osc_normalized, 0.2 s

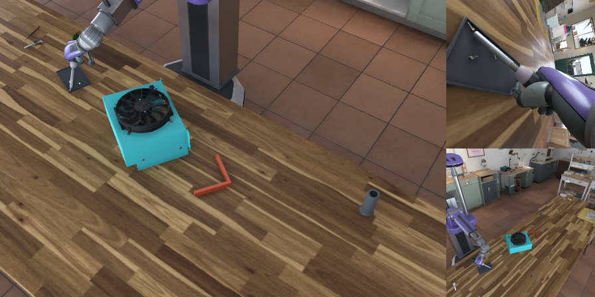R 590 -113 22, -37 -27 -89, 62 -78 -2, 0, tips 35 65 102, 19 32 74, 5 29 74, -8 26 68, -20 29 64. Base. Camera 1497 1298 1344, -52 -37 -77, -59 81 0

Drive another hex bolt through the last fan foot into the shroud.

[0.000, 0.000, 0.000, 0.000, 0.000, 0.000, 1.00, 0.000, 0.000, 0.000, 0.000, 0.000, 0.000, 0.000, 0.000, 0.000, 0.000, 0.000, 0.000, 0.005, -0.007, -0.006, 0.000, 0.000, 0.000]
